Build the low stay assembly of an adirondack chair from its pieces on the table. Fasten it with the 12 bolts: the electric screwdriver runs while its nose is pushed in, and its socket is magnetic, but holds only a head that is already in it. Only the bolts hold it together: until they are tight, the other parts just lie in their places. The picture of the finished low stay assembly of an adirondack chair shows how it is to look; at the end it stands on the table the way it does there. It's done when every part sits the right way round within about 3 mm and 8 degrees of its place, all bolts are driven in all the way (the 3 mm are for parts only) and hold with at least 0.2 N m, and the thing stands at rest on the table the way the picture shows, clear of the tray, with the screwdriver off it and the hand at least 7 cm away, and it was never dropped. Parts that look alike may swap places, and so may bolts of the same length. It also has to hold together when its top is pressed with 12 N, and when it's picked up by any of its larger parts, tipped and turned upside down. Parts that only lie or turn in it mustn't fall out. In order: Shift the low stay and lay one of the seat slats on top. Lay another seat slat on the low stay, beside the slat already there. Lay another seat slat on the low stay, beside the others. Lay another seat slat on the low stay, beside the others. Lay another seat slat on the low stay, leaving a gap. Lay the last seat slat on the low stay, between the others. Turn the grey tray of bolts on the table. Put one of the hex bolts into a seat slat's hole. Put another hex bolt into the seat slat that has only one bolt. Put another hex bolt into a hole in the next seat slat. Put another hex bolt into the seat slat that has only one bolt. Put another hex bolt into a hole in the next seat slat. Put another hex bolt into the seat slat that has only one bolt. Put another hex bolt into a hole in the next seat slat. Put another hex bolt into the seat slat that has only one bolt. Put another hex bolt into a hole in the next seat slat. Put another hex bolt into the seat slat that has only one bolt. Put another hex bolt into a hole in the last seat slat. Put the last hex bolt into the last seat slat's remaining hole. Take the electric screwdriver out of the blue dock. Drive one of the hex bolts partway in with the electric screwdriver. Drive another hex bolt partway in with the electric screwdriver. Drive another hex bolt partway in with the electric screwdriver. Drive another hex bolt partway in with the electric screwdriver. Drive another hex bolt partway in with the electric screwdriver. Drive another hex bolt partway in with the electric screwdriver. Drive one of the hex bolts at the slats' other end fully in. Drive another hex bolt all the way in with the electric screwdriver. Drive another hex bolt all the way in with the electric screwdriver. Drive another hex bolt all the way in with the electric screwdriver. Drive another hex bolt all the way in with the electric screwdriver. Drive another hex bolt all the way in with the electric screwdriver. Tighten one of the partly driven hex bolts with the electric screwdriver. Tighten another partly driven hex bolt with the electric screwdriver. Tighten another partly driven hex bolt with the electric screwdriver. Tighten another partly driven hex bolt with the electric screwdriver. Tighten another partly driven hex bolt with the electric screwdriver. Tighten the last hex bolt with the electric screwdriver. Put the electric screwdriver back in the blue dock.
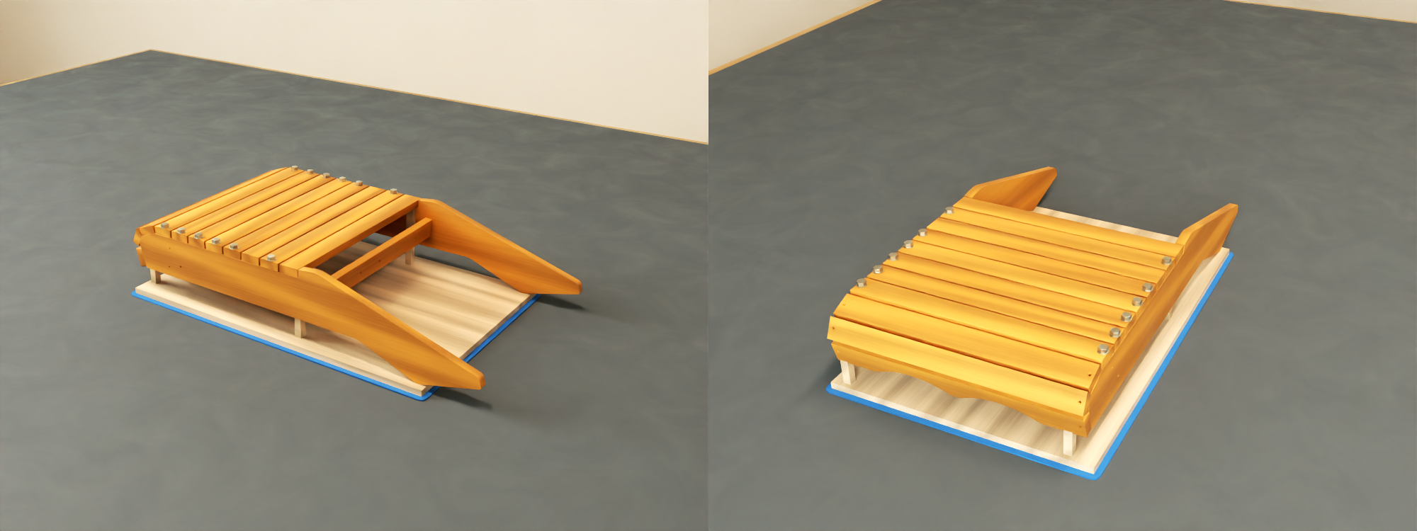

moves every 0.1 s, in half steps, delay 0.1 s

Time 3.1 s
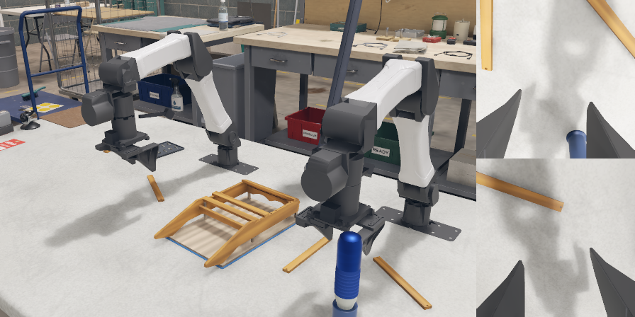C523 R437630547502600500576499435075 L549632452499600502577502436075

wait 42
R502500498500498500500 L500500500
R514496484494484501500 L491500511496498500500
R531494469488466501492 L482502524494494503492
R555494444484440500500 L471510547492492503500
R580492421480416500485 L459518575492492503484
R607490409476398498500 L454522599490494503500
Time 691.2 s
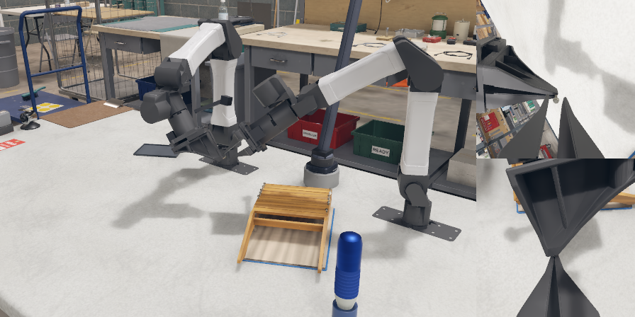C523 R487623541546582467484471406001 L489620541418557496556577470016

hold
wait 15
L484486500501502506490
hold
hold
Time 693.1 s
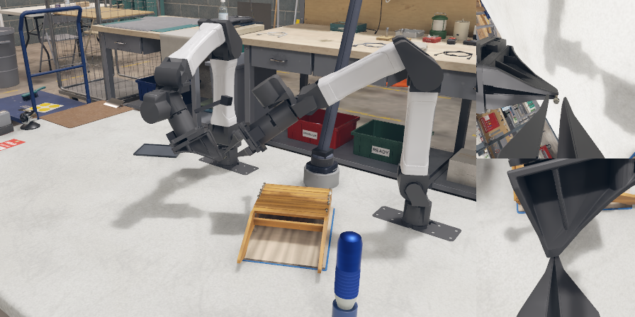C523 R487623541546582467484471406001 L488620540418557496555578470010

hold
hold
L482486500501502506497
hold
L482486500501502506505
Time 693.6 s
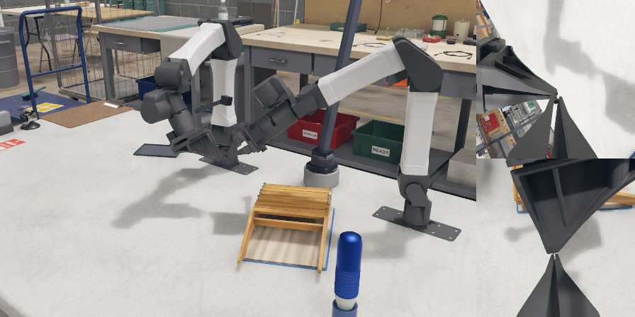C523 R487623541546582467484471406001 L488620540418557496555577470006

hold
hold
hold
hold
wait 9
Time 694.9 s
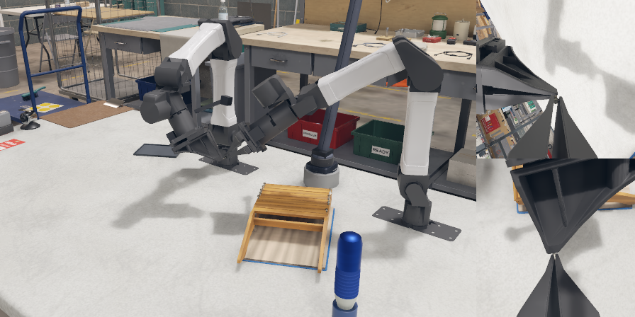C523 R487623541546582467484472406001 L488620540418557496555577469006

hold
R515492507499500494515
hold
hold
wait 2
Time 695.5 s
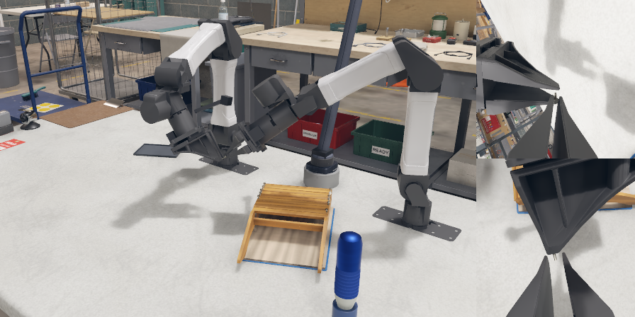C523 R487623541546582467484471406016 L488620540418557496555578469006

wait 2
R507484509498498496500
R499470510496496498500
R488462517494492505500
R478456522493486513500
R464456526489478525500 L494484497502498502500
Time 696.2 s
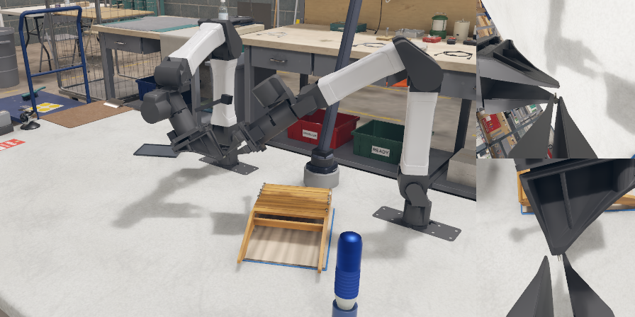C523 R487621542547583468485472405016 L488620540418557496555578469006

R457466533486466538500 L507478489504496496500
R454482537483450550500 L518492482506494483500
R450494537480436562500 L527514471509490467500
R441500530479426570500 L532526459511486453500
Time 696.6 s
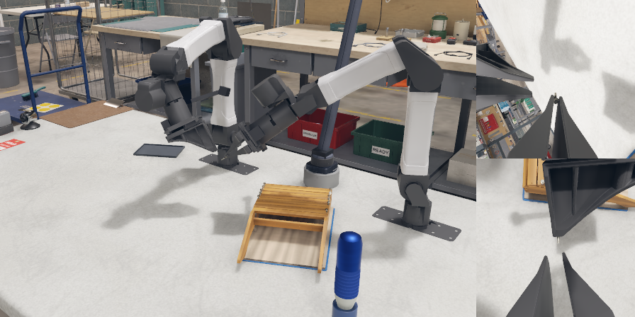C523 R482617544540586469500466406016 L489620540419559495557576470006

R430504523478422577500 L537532448514482442500
R422504520480420576500 L538538442515478434500
R417504518484418576500 L544548439517474430500
R415502515486418576500 L552550438519472428500
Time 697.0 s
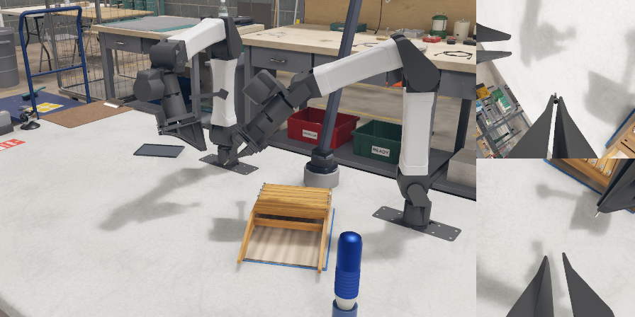C523 R475619547524593471538464415016 L490621532432573492573565478006

R411500511490418575500 L558548440521470430500
R410498509492420575500 L562542441523468431500
R412498507495422573500 L565536443525466433500
R422498506499430564500 L569532447526466435500
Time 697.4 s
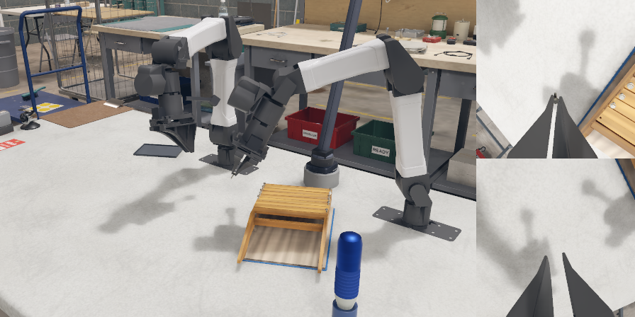C523 R466621550507596474572478434016 L495626523456589490590544493006

R436502506501442552500 L570528453526464437500
R456504506502458538500 L568526457526466441500
R474506505500474524500 L562524459525466445500
R488506505501484514500 L547524465522470458500
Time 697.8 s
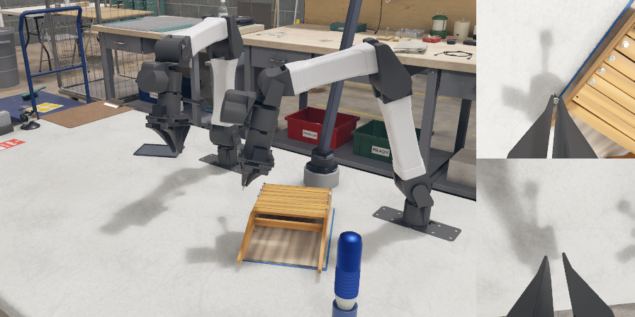C523 R458622551492596475589495454016 L501629514480598494597520510006

L527524469517476470500
L518528482512482481500
L513532493509488485500
L509520505505494493500
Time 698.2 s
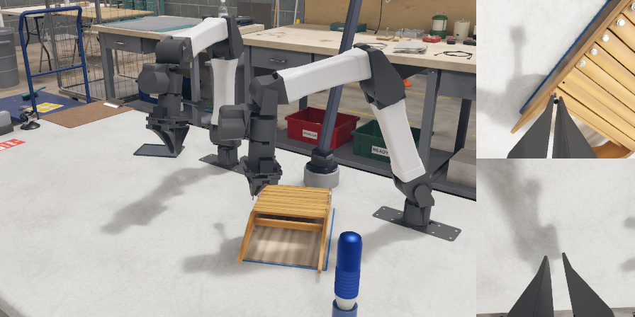C523 R457622551491597476590498457016 L506633509495600499598505521006

L506506516502498502500
L506502521502500504500
L506502521
L504496520501500506500
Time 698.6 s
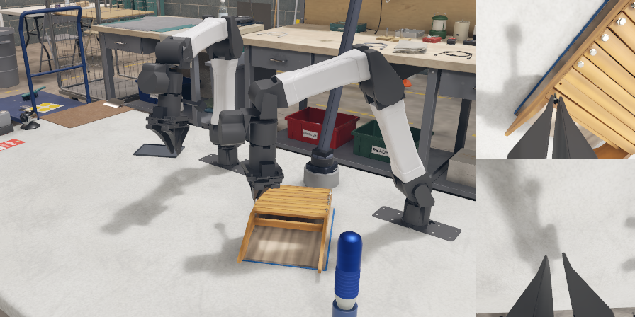C523 R457622551491597476590498457016 L507635510497600499598503522006

L502490518
hold
hold
hold
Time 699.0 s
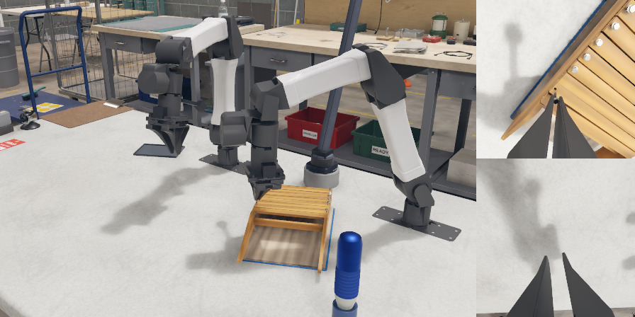C523 R457623551491597476590498457016 L508636511497600499598503522006

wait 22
L499490508500498504500
L495492511500494502500
L493496511500492502500
hold
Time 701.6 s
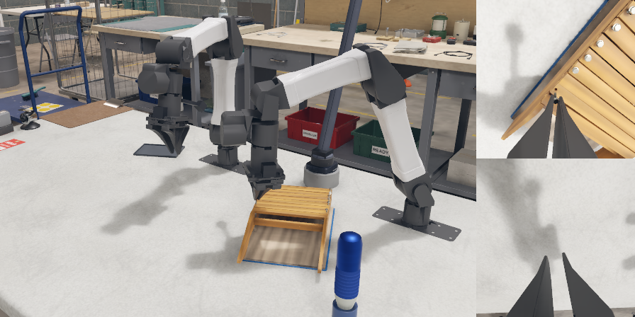C523 R457623551491597476590498457016 L507636511496600499597504523006

L495500511500494500500
L497510508500496498500
L499518506501498494500
L499522506
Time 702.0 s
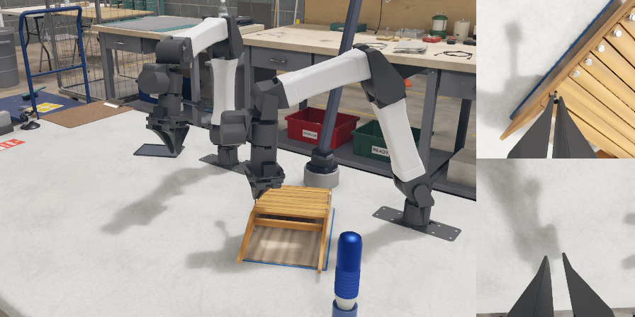C523 R457623551491597476590498457016 L507636512496600499597504525006

L498524504
hold
L498520504501500494500
L498516504
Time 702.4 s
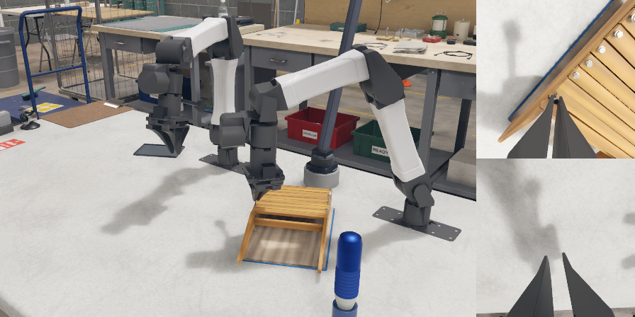C523 R457623551491597476590498457016 L507637512498600499597502525006

hold
R498498500
hold
hold
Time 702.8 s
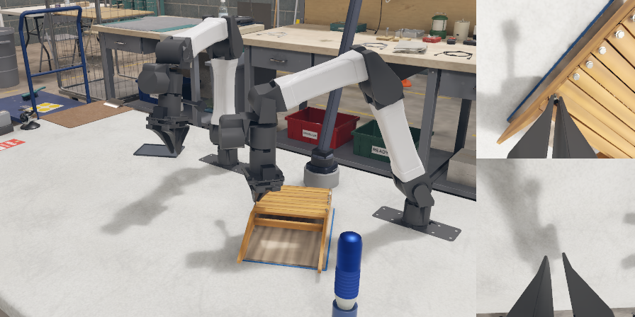C523 R457623551491597476590498457016 L507637512499600499597502525006

hold
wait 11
L498508502500498498500
L496502500500494500500
L496504500
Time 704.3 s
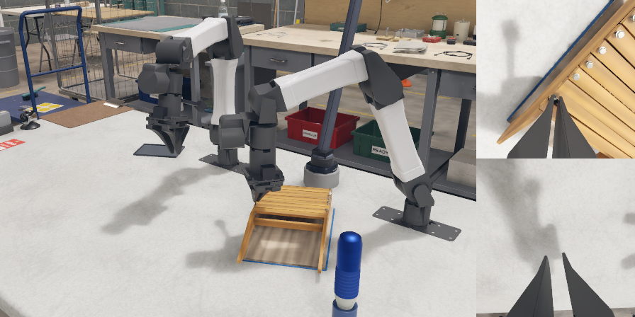C523 R457623551491597476590498457016 L507637512499600499597502525006

L498516500500494496500
L500526500501494492500
L502530500501496490500
L504532496499496490500
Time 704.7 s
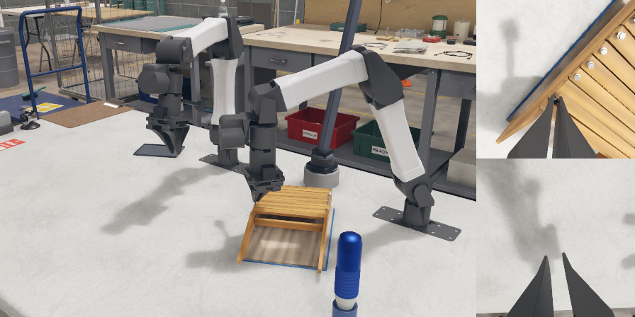C523 R457623551491597476590498457016 L507638512499600499596501526006

L507528487499498490500
L508524481497500492500
L508524479
L510524477495502490500
L510524475
L511524475493500491500
